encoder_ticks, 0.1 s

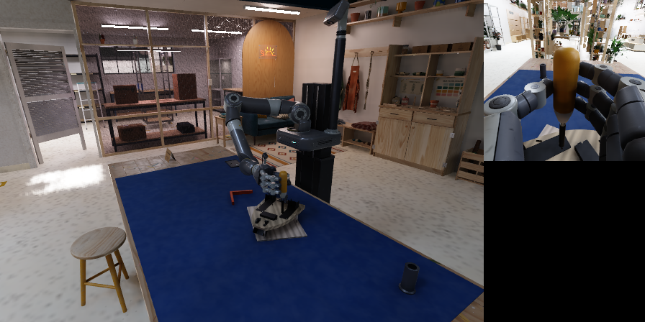R joints 32 77 45 118 60 54 -100, 463 366 217, 1 100 1, 100 -1 -1, 28, tips 0 -26 175, 30 25 177, 0 25 178, -30 25 178. Torso joints 813. Base. Camera 1134 1188 690, -47 -82 -33, -86 50 -2
2409,2923,2561,3395,2731,2665,906,28,0,-26,175,30,25,177,0,25,178,-30,25,178,813,0,0,2048

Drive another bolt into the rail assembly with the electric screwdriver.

2408,2926,2561,3394,2732,2663,903,13,0,-3,165,30,14,174,0,11,173,-30,14,175,813,0,0,2048
